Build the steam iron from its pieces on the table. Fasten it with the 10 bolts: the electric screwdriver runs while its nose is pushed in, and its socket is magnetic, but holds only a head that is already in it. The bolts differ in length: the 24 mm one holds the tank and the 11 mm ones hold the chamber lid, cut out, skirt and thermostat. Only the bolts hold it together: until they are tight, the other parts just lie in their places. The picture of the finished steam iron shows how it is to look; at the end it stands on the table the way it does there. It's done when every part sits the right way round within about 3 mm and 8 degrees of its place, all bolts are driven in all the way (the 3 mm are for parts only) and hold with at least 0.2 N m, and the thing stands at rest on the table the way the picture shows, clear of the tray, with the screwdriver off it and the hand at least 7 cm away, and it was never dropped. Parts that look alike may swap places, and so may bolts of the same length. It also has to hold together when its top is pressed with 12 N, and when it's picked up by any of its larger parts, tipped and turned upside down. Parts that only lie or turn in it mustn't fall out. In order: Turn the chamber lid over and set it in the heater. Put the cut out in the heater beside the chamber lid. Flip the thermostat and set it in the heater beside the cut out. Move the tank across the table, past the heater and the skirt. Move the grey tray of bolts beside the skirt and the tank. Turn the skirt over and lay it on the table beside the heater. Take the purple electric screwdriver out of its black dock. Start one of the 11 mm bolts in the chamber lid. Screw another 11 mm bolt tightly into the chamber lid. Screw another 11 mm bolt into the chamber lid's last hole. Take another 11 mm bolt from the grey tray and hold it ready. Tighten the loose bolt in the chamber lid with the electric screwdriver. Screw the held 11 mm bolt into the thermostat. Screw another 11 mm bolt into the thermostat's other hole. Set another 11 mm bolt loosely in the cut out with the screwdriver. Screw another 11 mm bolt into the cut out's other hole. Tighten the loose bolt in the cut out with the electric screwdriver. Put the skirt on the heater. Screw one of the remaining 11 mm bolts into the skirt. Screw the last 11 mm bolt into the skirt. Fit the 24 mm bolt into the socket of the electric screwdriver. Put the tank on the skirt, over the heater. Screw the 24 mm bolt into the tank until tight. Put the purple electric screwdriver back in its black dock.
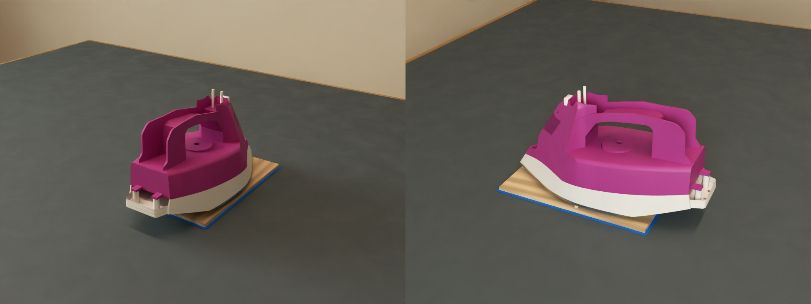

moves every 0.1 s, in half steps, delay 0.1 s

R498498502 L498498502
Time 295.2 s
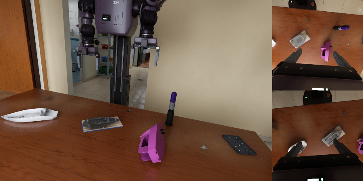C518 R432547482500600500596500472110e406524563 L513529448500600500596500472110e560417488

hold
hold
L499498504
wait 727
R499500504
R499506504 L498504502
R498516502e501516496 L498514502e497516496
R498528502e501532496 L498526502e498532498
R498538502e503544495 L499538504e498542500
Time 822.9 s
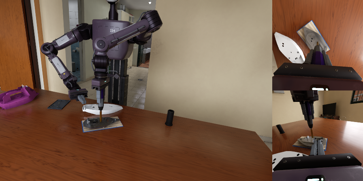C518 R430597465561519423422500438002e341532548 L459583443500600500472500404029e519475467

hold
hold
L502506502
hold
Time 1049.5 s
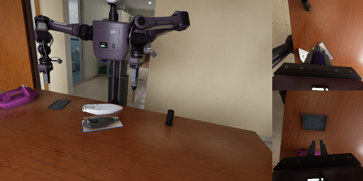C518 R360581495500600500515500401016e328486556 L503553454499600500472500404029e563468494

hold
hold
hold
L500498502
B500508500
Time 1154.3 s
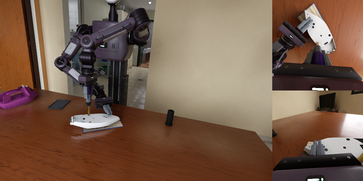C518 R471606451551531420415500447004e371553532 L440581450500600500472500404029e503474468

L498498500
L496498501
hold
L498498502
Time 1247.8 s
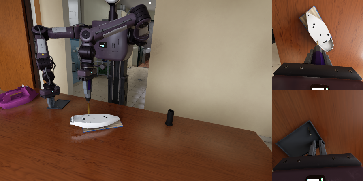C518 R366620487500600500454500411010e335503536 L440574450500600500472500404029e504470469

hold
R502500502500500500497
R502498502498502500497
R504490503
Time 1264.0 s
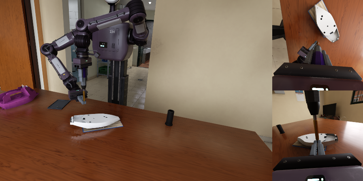C518 R429597465561517423422500438003e340533547 L429562465500600500472500404029e498464472

R502492500485502490500 L502502502
R504494499487502490500
R504494501487500490500
R502494502491500493500
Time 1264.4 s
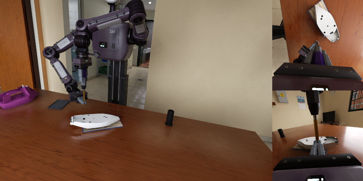C518 R430597464562504421421500438003e344538548 L429562465500600500472500404029e498464472

R502496502496500497500
R502496502
hold
hold
hold
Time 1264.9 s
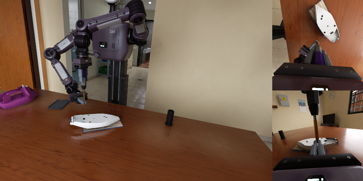C518 R430597464562501421421500438003e345540548 L429562465500600500472500404029e498465472

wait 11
L502504502
L502508502
L502508502
hold
hold
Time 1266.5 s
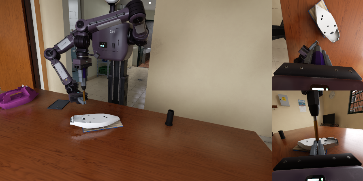C518 R430597464562501421421500438003e345540548 L429563465501600500472500404029e498465472

hold
hold
hold
hold
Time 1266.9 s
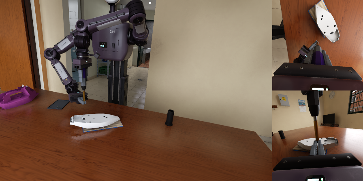C518 R430597464562501421421500438003e345540548 L429563465501600500472500404029e498465472

hold
hold
hold
hold
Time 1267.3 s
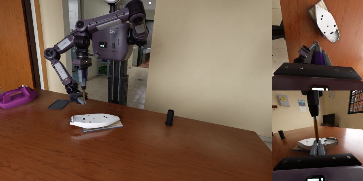C518 R430597464562501421421500438003e345540548 L429563465501600500472500404029e498465472

hold
hold
hold
hold
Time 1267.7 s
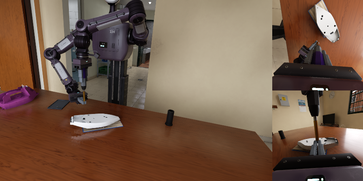C518 R430597464562501421421500438003e345540548 L429563465501600500472500404029e498465472

hold
hold
hold
hold
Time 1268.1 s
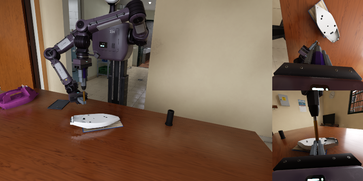C518 R430597464562501421421500438003e345540548 L429563465500600500472500404029e498465472

hold
hold
hold
hold
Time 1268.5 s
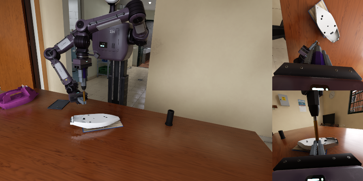C518 R430597464562501421421500438003e345540548 L429563465501600500472500404029e498465472

hold
hold
hold
hold
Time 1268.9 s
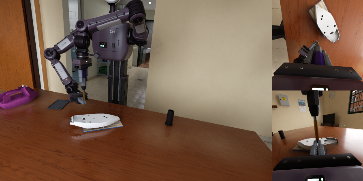C518 R430597464562501421421500438003e345540548 L429563465501600500472500404029e498465472

hold
hold
hold
hold
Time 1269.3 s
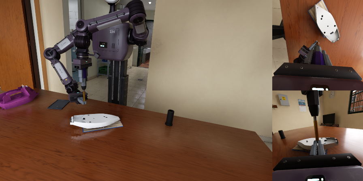C518 R430597464562501421421500438003e345540548 L429563465501600500472500404029e498465472

hold
hold
hold
hold
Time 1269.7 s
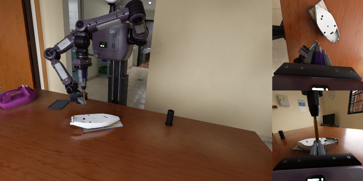C518 R430597464562501421421500438003e345540548 L429563465501600500472500404029e498465472

hold
hold
hold
hold
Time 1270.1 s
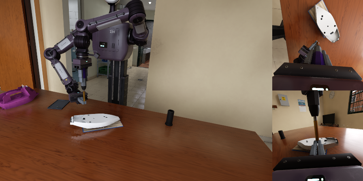C518 R430597464562501421421500438003e345540548 L429563465501600500472500404029e498465472

hold
hold
hold
hold
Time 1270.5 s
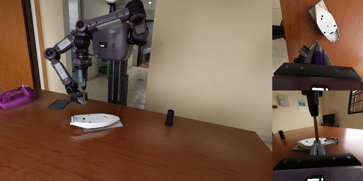C518 R430597464562501421421500438003e345540548 L429563465501600500472500404029e498465472

hold
hold
hold
hold
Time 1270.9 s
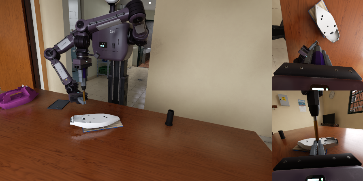C518 R430597464562501421421500438003e345540548 L429563465501600500472500404029e498465472

hold
hold
hold
hold
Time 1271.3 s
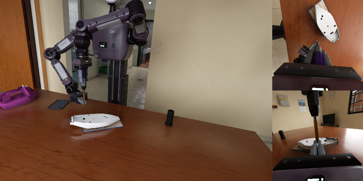C518 R430597464562501421421500438003e345540548 L429563465501600500472500404029e498465472

hold
hold
hold
hold
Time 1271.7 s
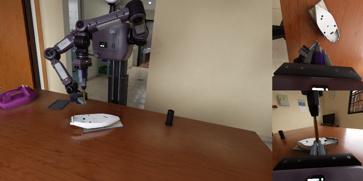C518 R430597464562501421421500438003e345540548 L429563465501600500472500404029e498465472

hold
hold
hold
hold
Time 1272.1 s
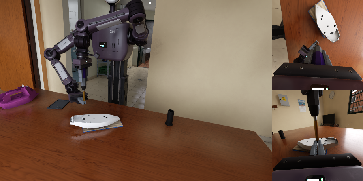C518 R430597464562501421421500438003e345540548 L429563465501600500472500404029e498465472

hold
hold
hold
hold
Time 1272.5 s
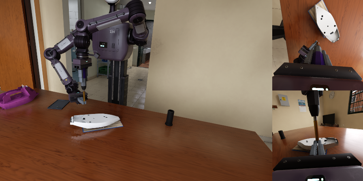C518 R430597464562501421421500438003e345540548 L429563465501600500472500404029e498465472

hold
hold
hold
hold
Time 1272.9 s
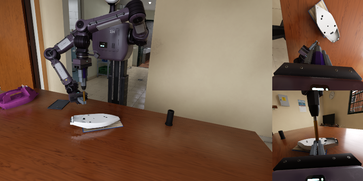C518 R430597464562500421421500438003e345540548 L429563465501600500472500404029e498465472

hold
hold
hold
hold
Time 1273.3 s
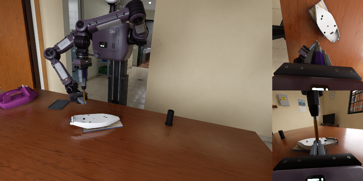C518 R430597464562501421421500438003e345540548 L429563465501600500472501404029e498465472

hold
hold
hold
hold
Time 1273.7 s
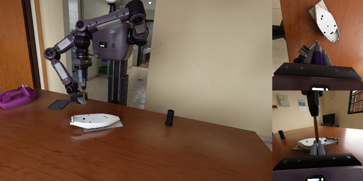C518 R430597464562501421421500438003e345540548 L429563465501600500472500404029e498465472

hold
hold
hold
hold
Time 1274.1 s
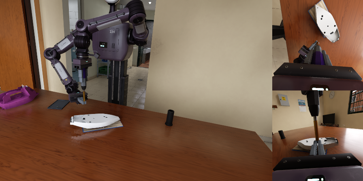C518 R430597464562501421421500438003e345540548 L429563465501600500472500404029e498465472

hold
hold
hold
hold
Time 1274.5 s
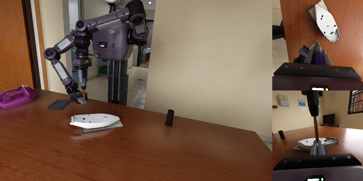C518 R430597464562501421421500438003e345540548 L429563465501600500472500404029e498465472

hold
hold
hold
L502498502
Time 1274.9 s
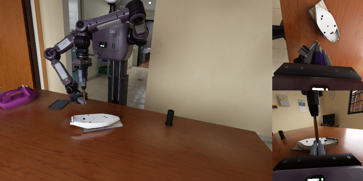C518 R430597464562501421421500438003e345540548 L429563465500600500472500404029e498465472

R502496502498500500514 L502496502
R502496502500500500512
hold
hold
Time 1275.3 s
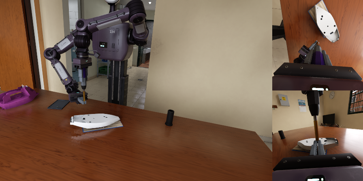C518 R430597464562501421421500438003e345540548 L429562465501600500472500404029e498465472

hold
hold
R497504508 L502494502
R487506522 L502490502
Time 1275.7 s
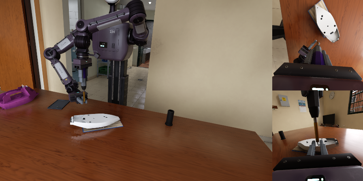C518 R430596464562501421421500438015e345540548 L429563465500600500472500404029e498465472

R480506529 L502488502
R480506529 L503486504
R496506515502500502497 L507490495
R517504494507502505496 L519498473
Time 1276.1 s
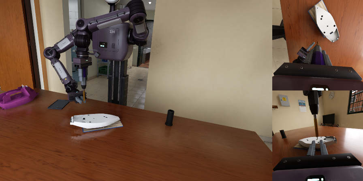C518 R426597469562501421421500438015e343539551 L429561465500600500472500404029e499464472

R540500470513506510509e508496469 L534504449
R556500452520508515500 L545508427
R566500449522508517500 L551512414e522506495
R562500451522510517497 L554512408
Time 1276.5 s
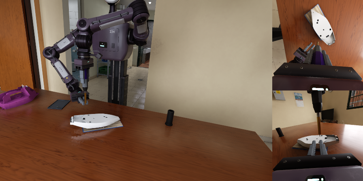C518 R433598464558512420419501441011e345538546 L435562455500600500472500404029e503465471

R551498461520508515497 L553514412
R537498473513506510500 L546522425
R522498485509504505500 L533528447
R510498497504502501497 L517530476
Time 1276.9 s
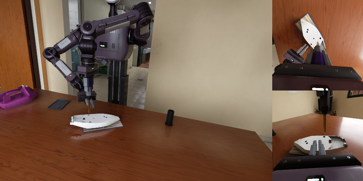C518 R444598454551529419416500446006e350539538 L446567435500600500472500404029e507468469

R502498502500500502497 L504524497
L499510504
hold
hold
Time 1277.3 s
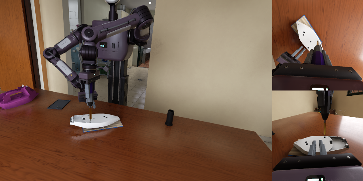C518 R445598453550532420415500447008e350539537 L448572432500600500472500404029e507471468

R500500502500500500497
hold
hold
R500498502500500500509
hold
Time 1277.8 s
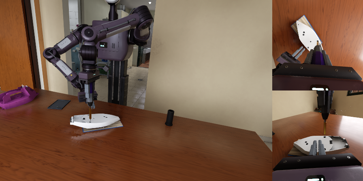C518 R445599453550532420415500447006e350539537 L448572432500600500472500404029e507471468

hold
hold
hold
hold
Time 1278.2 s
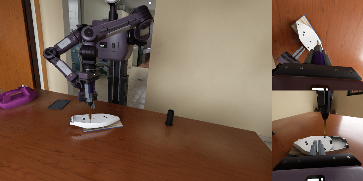C518 R445598453550532420415500447005e350539537 L448572432500600500472500404029e507471468

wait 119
L502504502
L502516502
L503520504
L501518504
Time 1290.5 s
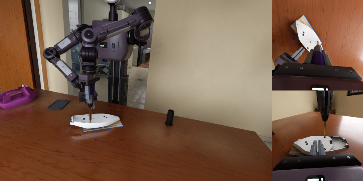C518 R445598453550532420415500447005e350539537 L448575432500600500472500404029e506472468

L500512502
L500506502e497518496
L500502502
L501504504
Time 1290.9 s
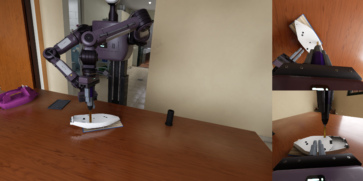C518 R445599454550532420415500447005e350539537 L448578432500600499472500404029e506475467

hold
hold
hold
hold
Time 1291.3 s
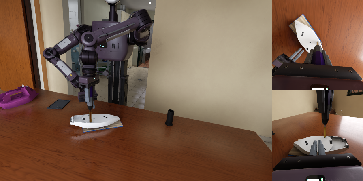C518 R445598453550532420415500447005e350539537 L448578432500600499472499404029e506476467

hold
hold
hold
hold
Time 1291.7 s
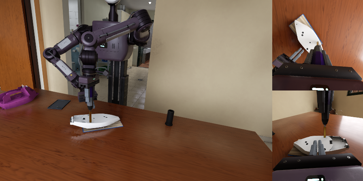C518 R445598453550532420415500447005e350539537 L448578432500600499472499404029e506476467

hold
L502502502
L502500502
hold
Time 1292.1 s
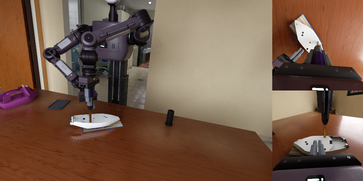C518 R445598453550532420415500447005e350539537 L448578432500600500472500404029e506476467

L501500504
hold
hold
L503502506
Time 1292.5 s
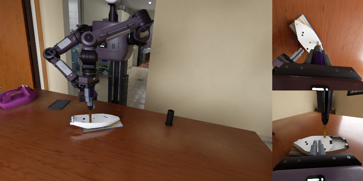C518 R445598453550532420415500447005e350539537 L448578432500600499472499404029e506476467

hold
L501502504
hold
L498500500
